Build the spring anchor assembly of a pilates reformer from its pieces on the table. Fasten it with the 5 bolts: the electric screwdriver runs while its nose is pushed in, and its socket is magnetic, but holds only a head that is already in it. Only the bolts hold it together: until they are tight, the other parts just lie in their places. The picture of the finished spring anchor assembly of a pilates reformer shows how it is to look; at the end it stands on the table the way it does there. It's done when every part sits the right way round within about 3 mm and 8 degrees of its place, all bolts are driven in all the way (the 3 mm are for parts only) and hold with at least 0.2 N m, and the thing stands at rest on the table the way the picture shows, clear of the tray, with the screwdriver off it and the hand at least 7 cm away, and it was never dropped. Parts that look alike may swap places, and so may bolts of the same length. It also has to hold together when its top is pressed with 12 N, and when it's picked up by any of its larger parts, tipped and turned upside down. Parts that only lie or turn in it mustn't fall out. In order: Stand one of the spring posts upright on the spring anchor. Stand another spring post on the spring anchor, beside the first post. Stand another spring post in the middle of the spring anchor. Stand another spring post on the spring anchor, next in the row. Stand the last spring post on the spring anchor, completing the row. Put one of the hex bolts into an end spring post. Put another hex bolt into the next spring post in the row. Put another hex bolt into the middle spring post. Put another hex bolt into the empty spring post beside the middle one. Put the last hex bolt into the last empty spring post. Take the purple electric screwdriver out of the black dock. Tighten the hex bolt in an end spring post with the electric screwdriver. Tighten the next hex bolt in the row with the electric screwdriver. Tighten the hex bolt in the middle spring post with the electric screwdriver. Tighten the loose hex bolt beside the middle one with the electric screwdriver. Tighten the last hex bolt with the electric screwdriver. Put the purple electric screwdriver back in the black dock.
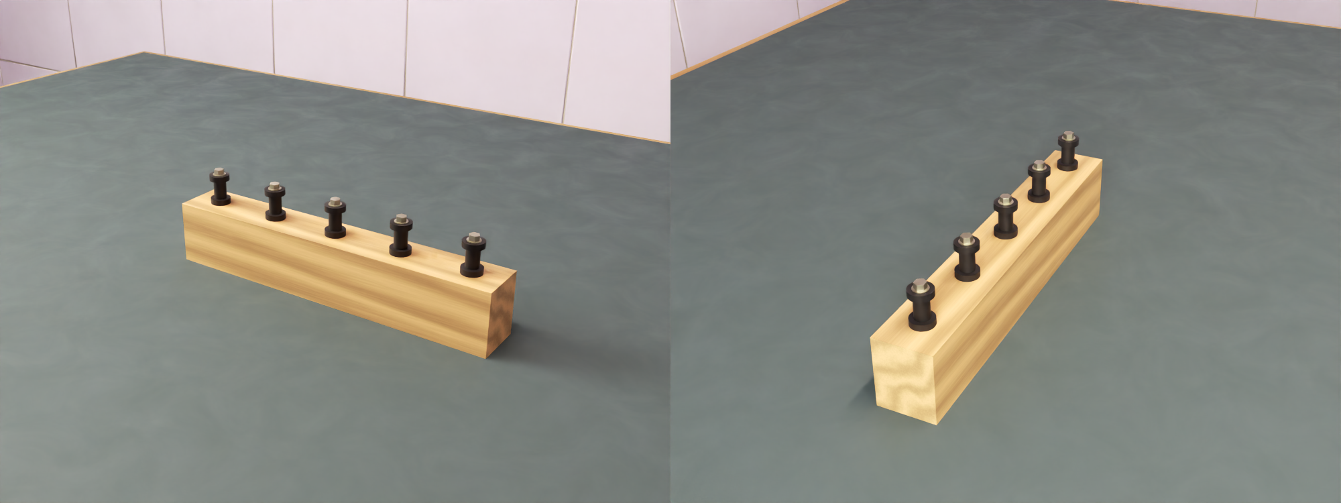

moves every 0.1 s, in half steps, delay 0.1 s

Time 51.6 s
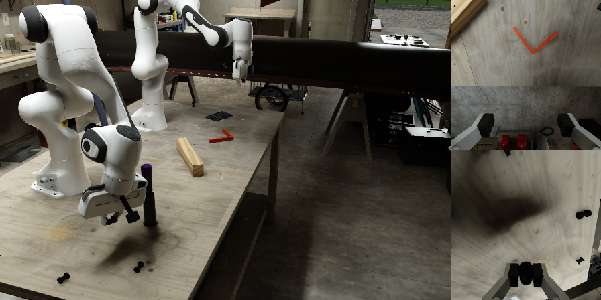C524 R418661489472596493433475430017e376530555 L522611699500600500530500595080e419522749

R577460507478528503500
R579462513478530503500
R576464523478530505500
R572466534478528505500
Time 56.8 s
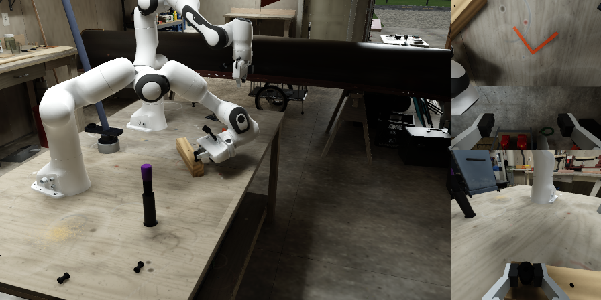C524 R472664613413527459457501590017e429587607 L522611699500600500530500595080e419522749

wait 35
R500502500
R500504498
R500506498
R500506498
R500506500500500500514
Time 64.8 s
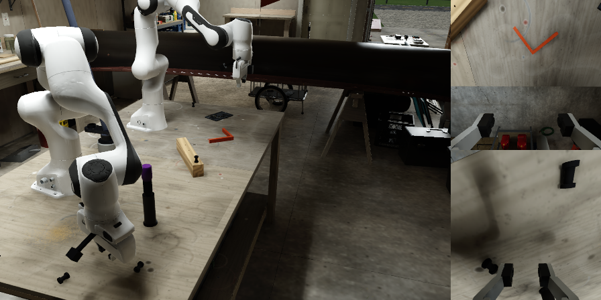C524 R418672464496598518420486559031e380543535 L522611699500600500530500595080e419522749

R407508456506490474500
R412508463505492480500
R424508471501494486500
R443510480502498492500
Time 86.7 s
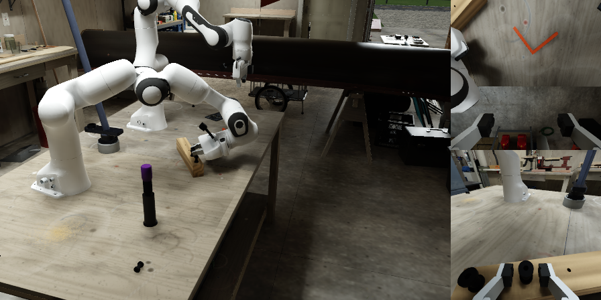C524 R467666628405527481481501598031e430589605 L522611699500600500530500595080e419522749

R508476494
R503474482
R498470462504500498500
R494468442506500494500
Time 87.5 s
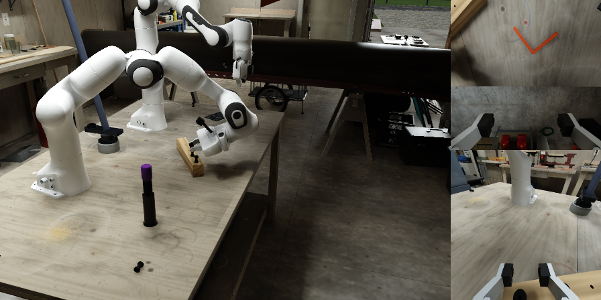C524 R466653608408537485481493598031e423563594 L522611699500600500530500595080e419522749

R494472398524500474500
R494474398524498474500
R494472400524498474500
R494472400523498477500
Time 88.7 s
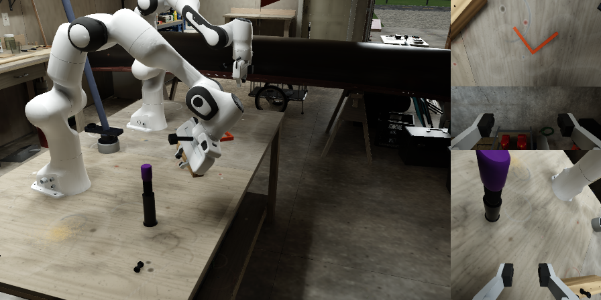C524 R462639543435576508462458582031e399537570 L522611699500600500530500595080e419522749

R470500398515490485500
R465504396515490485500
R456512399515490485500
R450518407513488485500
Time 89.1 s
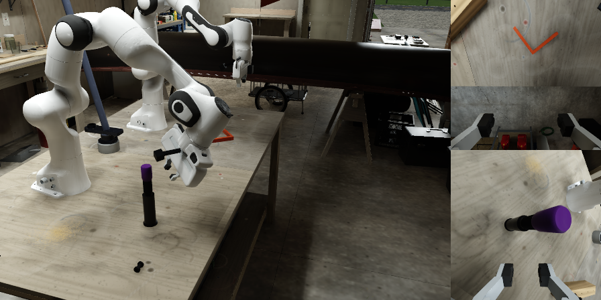C524 R455639521443581514450453573031e395536563 L522611699501600500530500595080e419522749

R445522415513488485500
R439526424511488485500
R430528432511486485500
R420524441511486485500
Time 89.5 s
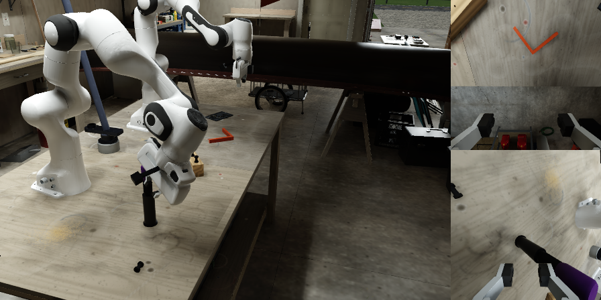C524 R443644502451585518439451562031e390535557 L522611699501600500530500595080e419522749

R413524449509486483500
R409526456509486483500
R405528460507484486500
R403528460507484486500
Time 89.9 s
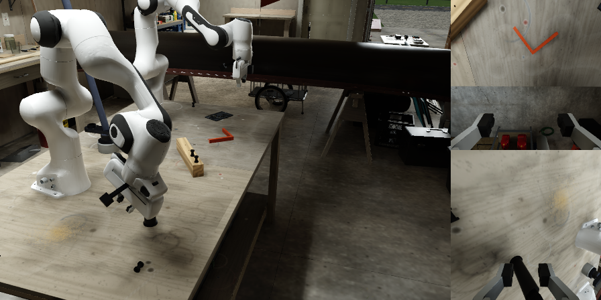C524 R425650490459589520426455550031e383533554 L522611699500600500530500595080e419522749

R404528466507484484500
R402526468507484482500
R400526476507482482500
R399526482505484482500
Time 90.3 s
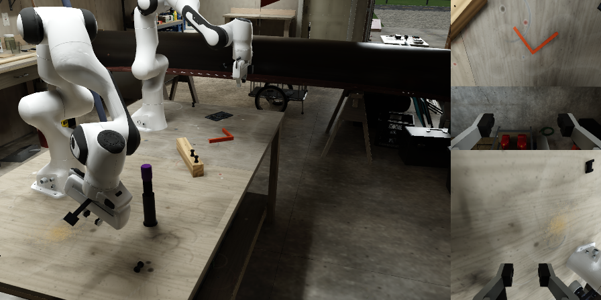C524 R404656482468592521415462537031e375531552 L522611699500600500530500595080e419522749

R401526484505484482500
R403526482505482482500
R403526482507482480500
R401528484507482480500
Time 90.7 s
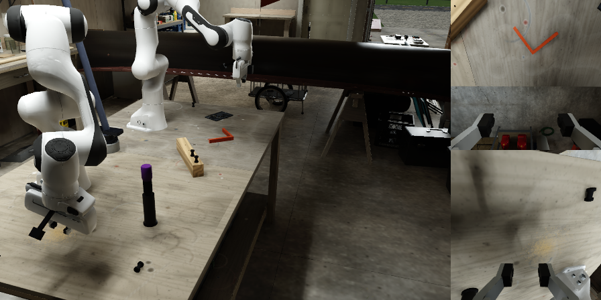C524 R382662478478595521406474523031e368530550 L522611699500600500530500595080e419522749

R399526482505482478500
R397524484505482478500
R397522486505484480500
R401524490505486484500
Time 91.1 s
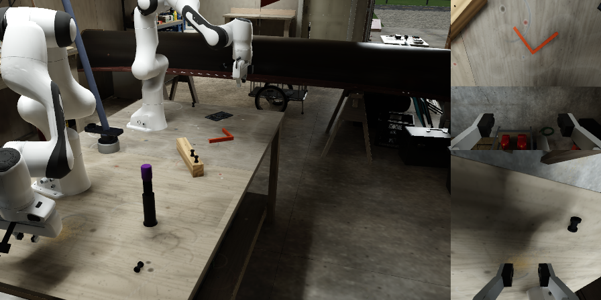C524 R360667474492597524401489508031e362532544 L522611699501600500530500595080e419522749

R411522491503492488500
R427522490502496494500
R446522495500498498500
R464522500
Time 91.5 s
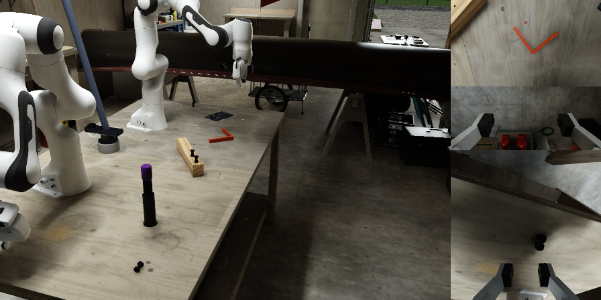C524 R340672472499596526400499500031e355535537 L522611699501600500530500595080e419522749

R482522501500500500500
R496520500
R502512500
hold
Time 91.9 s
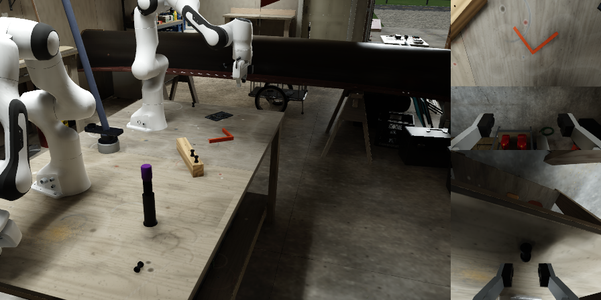C524 R335677472500596527400500499031e354538534 L522611699501600500530500595080e419522749

R500500500
hold
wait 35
R500502500
R500506500500502500500
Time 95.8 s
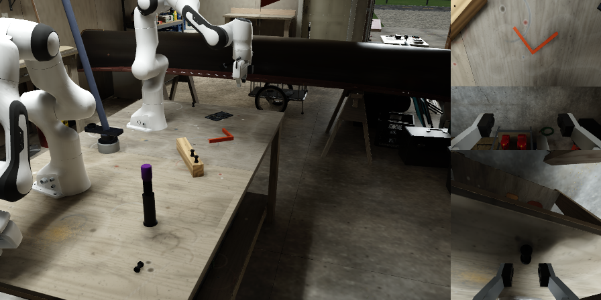C524 R336678472500596526400500499031e354538533 L522611699500600500530500595080e419522749

R500512502
R498514502500502500500
R498516502500502500500
R500514500
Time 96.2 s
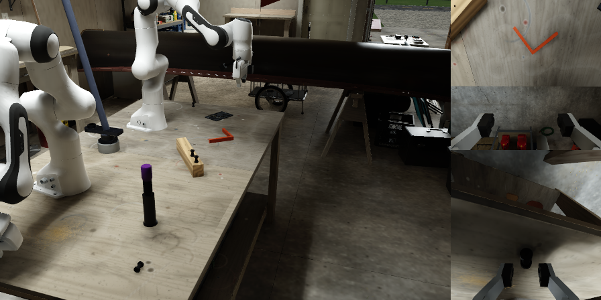C524 R335680473500596526400500501031e354539532 L522611699500600500530500595080e419522749

R500516500e509510489
R498514498
R500514498
R500510498
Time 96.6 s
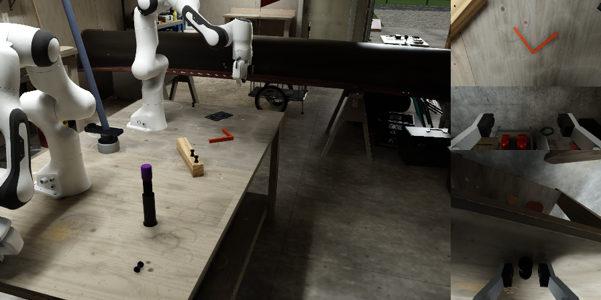C524 R335683472500596526400500501031e355542529 L522611699501600500530500595080e419522749

R502508500
R500502500
hold
R500500500500500500469
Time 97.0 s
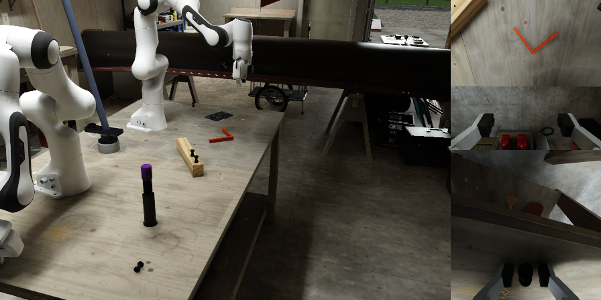C524 R335685472500596526400500501031e355543528 L522611699500600500530500595080e419522749

R500500500
hold
hold
hold
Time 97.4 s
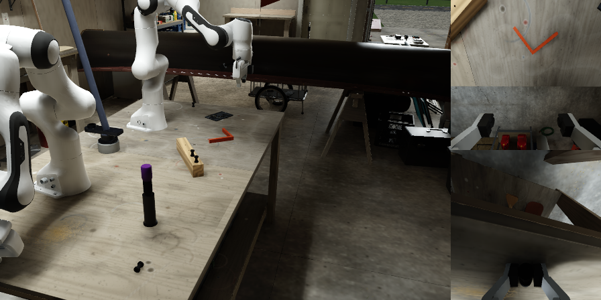C524 R335685472500596526400500501017e355543528 L522611699500600500530500595080e419522749

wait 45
R500490500
R502480502
R508476507
R515484517
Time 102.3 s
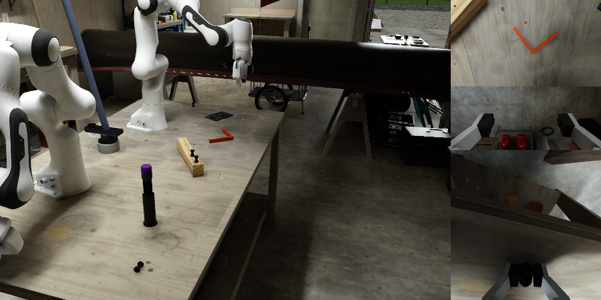C524 R336682473500597526400500501017e355541530 L522611699500600500530500595080e419522749

R530490530500502504500
R545496545498504506500
R558494559497506512500
R562494568497510518500 L500500500
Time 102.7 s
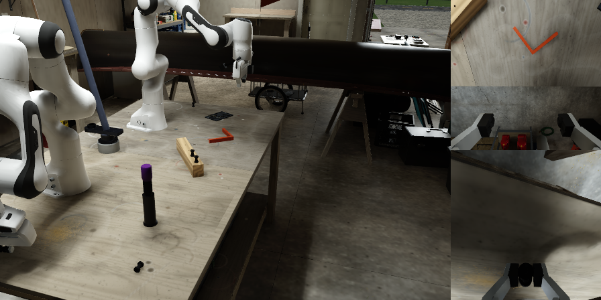C524 R343680481497597525400496504017e358537535 L522611699500600500530500595080e419522749

R569498574497514522500
R571504578496516524500
R569504578496516526500
R567502578496516524500
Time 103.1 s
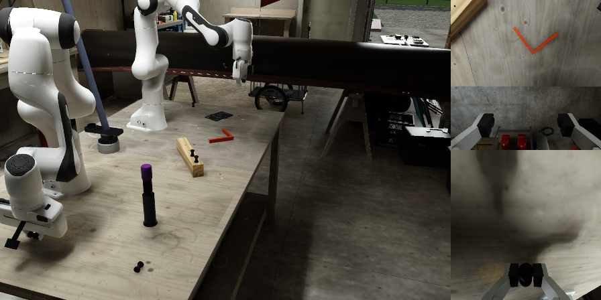C524 R358680497483596523403479516017e365532544 L522611699500600500530500595080e419522749

R565496580495516522500
R563488582495516520500
R565484584493516520500
R566486588493516518500
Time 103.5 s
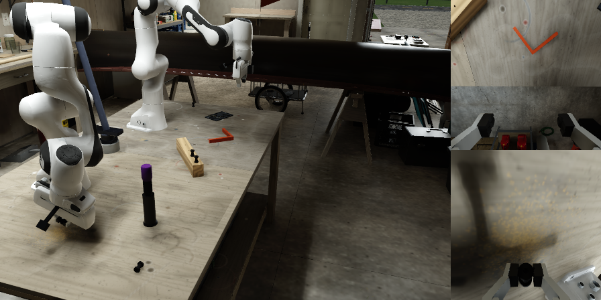C524 R373678515470593521411464529017e371529554 L522611699500600500530500595080e419522749

R565488586493516518500
R565486582491518517500
R565484582491518515500
R565482582491516515500
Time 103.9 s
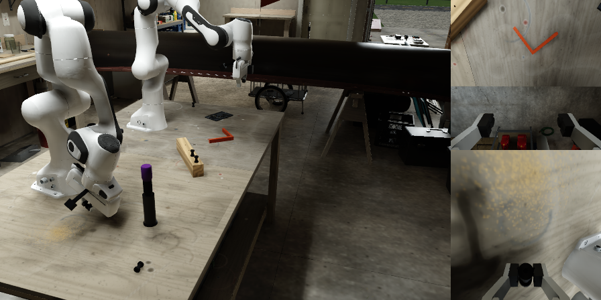C524 R387675533460590519422456543017e372526564 L522611699500600500530500595080e419522749

R565480584489516515500
R565478582489516515500
R565476582487516515500
R565474584487514515500
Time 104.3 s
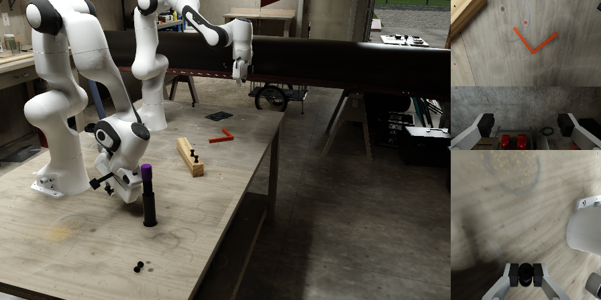C524 R401671551451586515433452557017e373524572 L522611699500600500530500595080e419522749

R563472586485514515500
R563472584483514515500
R561474584483514515500
R560476588481514517500
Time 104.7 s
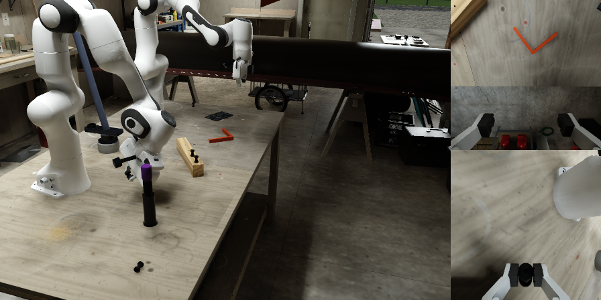C524 R414665570443582509445454570017e376524578 L522611699500600500530500595080e419522749

R560474588479512517500
R561472586479512517500
R560472586477512519500
R554474587477510521500
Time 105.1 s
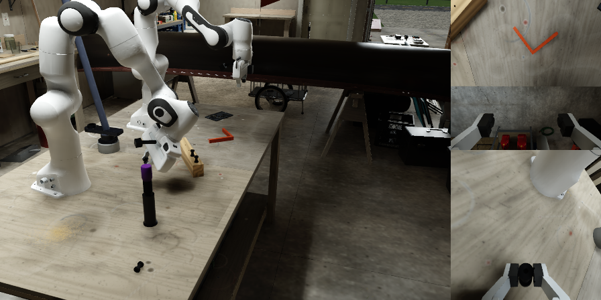C524 R427659589434575501458462582017e384527584 L522611699501600500530500595080e419522749

R552476589475508522500
R556476589473508524500e566542538
R556480589474508526500
R552484587474508526500
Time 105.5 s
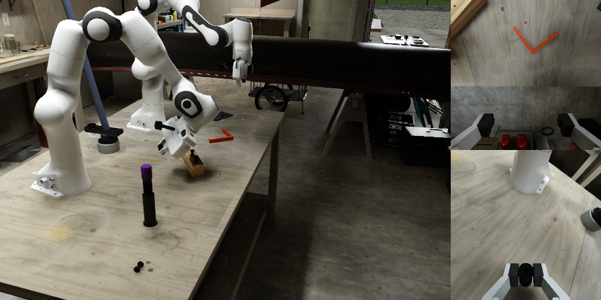C524 R440653610421561491470476592017e400537593 L522611699501600500530500595080e419522749

R549492583474506526500
R553498577476504528500
R553506575476504530500
R553512579478504529500
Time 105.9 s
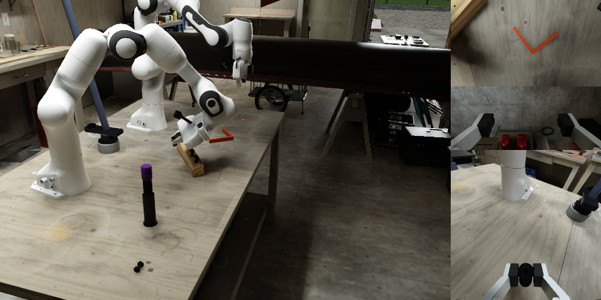C524 R449652625412545484476489597017e412548599 L522611699501600500530500595080e419522749

R551522577482504525500
R548534567487504519500
R537542550493502514500
R522542529
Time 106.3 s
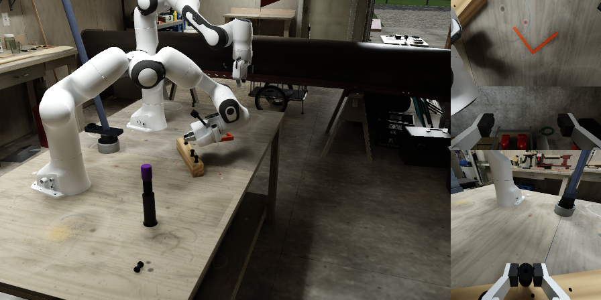C524 R460657641406530481480499598017e425574608 L522611699501600500530500595080e419522749

R511534511
R504526504
R502516500
hold
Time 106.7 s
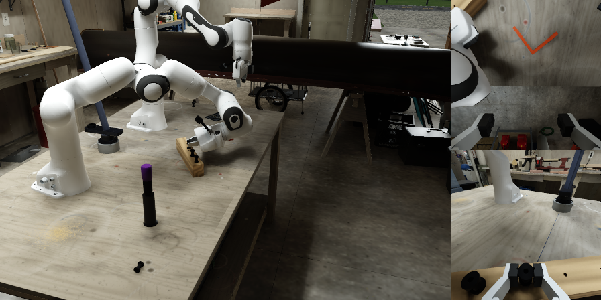C524 R462664643406527481480499598017e428587611 L522611699501600500530500595080e419522749

hold
R500500500
hold
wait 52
R500504500
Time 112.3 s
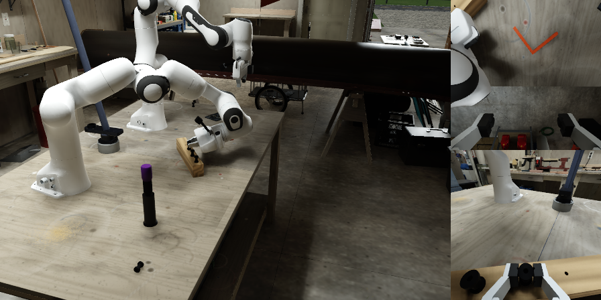C524 R462664643406527481480498598017e428587611 L522611699500600500530500595080e419522749

R498506498
R498506498
R500504500500500500515
R500502500500500500514
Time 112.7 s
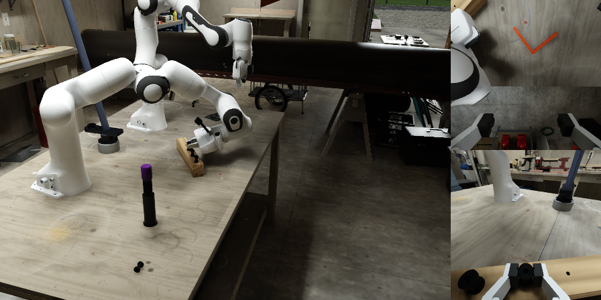C524 R462665643406527481480498598017e428588611 L522611699500600500530500595080e419522749

hold
hold
R500498502
R504488502
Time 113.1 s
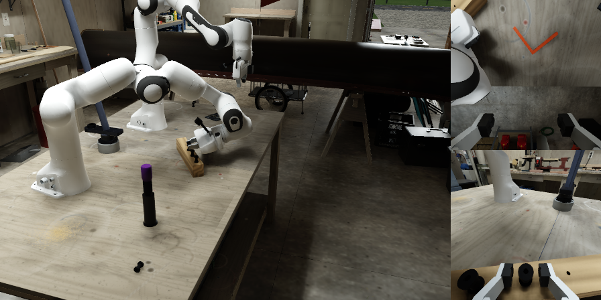C524 R462666643406527481480498598031e428588611 L522611699500600500530500595080e419522749

R508478501
R510474493
R507478480498502500500
R507478457498504498500
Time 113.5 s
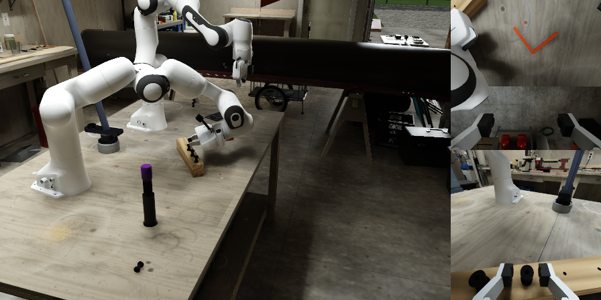C524 R463661642406527481480498598031e428587611 L522611699500600500530500595080e419522749

R508480437496508494500
R505482422493516488500
R503486412489520485500
R504486408487524483500
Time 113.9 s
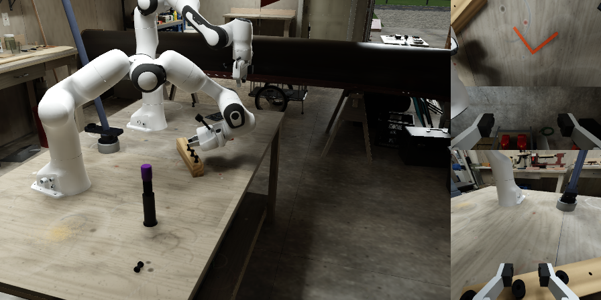C524 R464657628406532488489504599031e427576604 L522611699500600500530500595080e419522749

R504490410485528481500
R508494405485530481500
R510500403485528483500
R512504401483528483500
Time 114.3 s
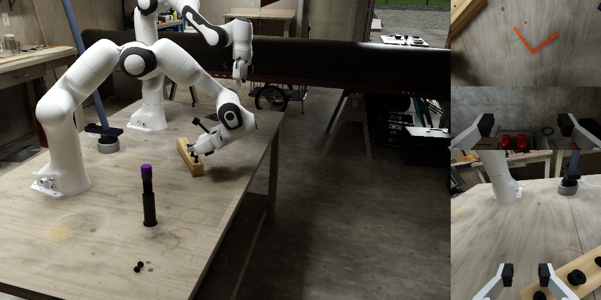C524 R465656607410543503511515598031e423562594 L522611699500600500530500595080e419522749

R510506401483530483500
R506506399485530483500
R502510398483528485500
R506516401483528485500
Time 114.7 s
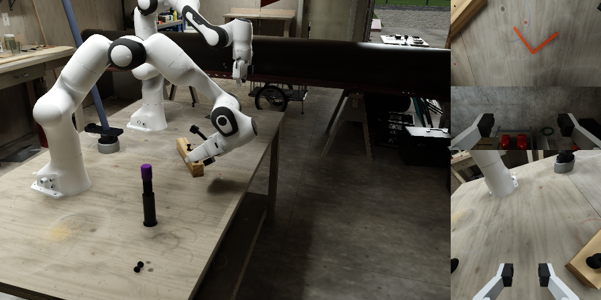C524 R467657585418555517535524591031e419555586 L522611699500600500530500595080e419522749

R508520403483530485500
R506520403483530485500e490490475
R504518406483528485500
R502520410483528485500
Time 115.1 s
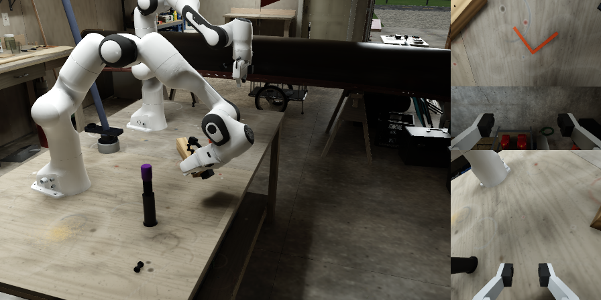C524 R468661564429565526557530577031e417553579 L522611699500600500530500595080e419522749

R503522412483530485500
R501524414483530485500
R501524412481528483500
R495524412481528483500
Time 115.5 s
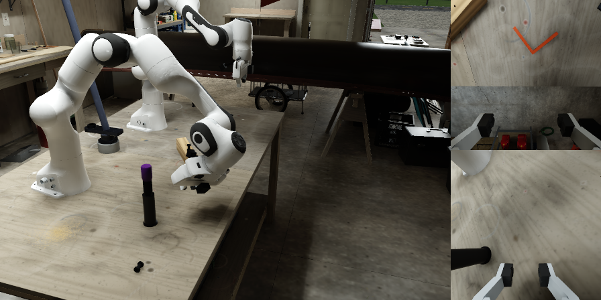C524 R469666545444576532575532557031e416552573 L522611699501600500530500595080e419522749

R489526413481528485500
R482526411481528485500
R481522413481526485500
R481518413479526483500
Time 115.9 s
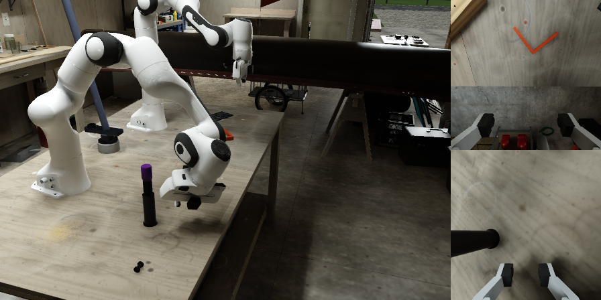C524 R466672525459586531589529535031e414551567 L522611699501600500530500595080e419522749

R479516413479526483500
R473512414479526485500
R469510416477526485500e491494491
R469506420477526483500
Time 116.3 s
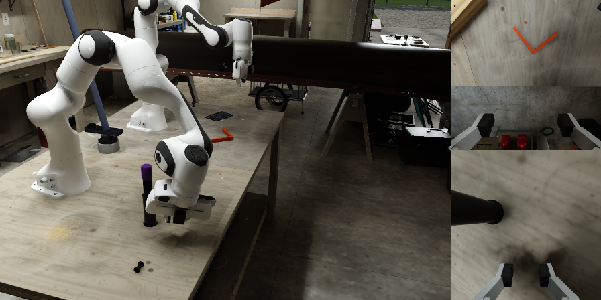C524 R461675506475594524597522512031e412550563 L522611699501600500530500595080e419522749

R467506422477524485500
R465504420475524486500
R465504424475522486500
R461498424475522486500
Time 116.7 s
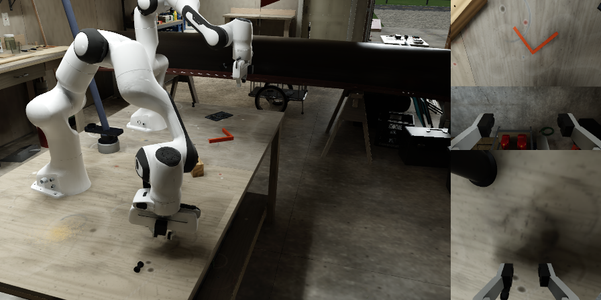C524 R453676489490599510599511490031e410549560 L522611699500600500530500595080e419522749

R459496428477520487500
R462496434481514491500
R464500442488508497500
R473508458494504498500
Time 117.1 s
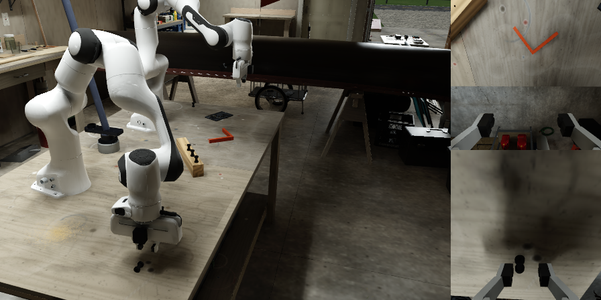C524 R445675473498600496597501477031e407549556 L522611699501600500530500595080e419522749

R482514473
R489520491
R496520500
R500512502
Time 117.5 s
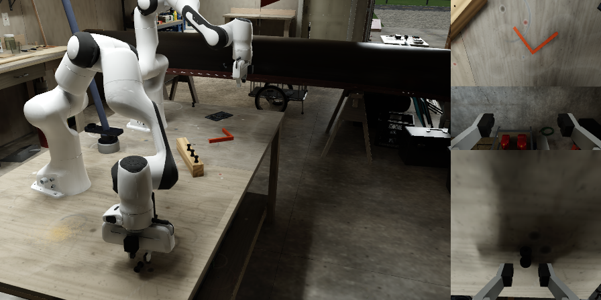C524 R441678468499600495597500476031e408551552 L522611699501600500530500595080e419522749

hold
hold
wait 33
R500502500
R500508502
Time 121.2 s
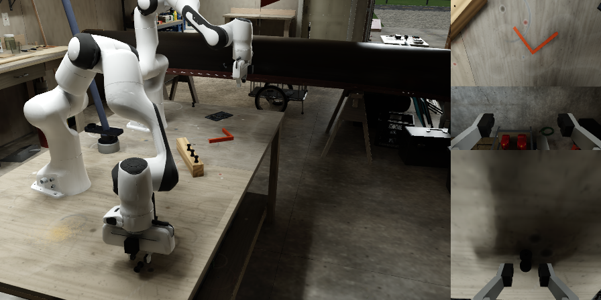C524 R441679469499600495597500476031e408552552 L522611699500600500530500595080e419522749

R500514502500502500500
R500516502
R500514500
R500512500
